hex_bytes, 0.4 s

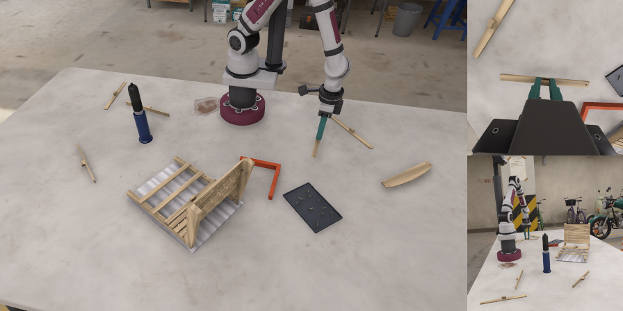R 275 700 808, -2 100 2, -35 1 -94, 17. Camera 765, 0 70 71, 100 1 0

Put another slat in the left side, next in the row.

572A4D79681A7C5E4DD5A
